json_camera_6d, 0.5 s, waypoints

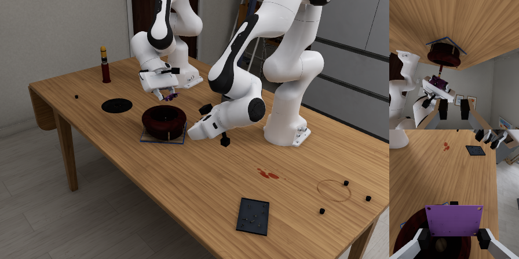R -114 -138 1476, 45 89 -9, -52 18 -83, 67. L 24 -27 1284, -57 11 81, -65 54 -53, 18. Camera 859, 3 -85 -53
{"right": {"position": [-0.114, -0.138, 1.476], "rotation": [0.726, -0.417, -0.547, -0.524, 0.180, -0.832], "gripper": 0.067}, "left": {"position": [0.024, -0.027, 1.284], "rotation": [0.499, 0.834, 0.234, -0.653, 0.539, -0.532], "gripper": 0.018}}

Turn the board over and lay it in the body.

{"right": {"position": [-0.121, -0.128, 1.501], "rotation": [0.970, -0.049, -0.239, -0.205, 0.365, -0.908], "gripper": 0.057}, "left": {"position": [0.068, 0.040, 1.224], "rotation": [0.766, 0.643, 0.009, -0.505, 0.609, -0.612], "gripper": 0.010}}
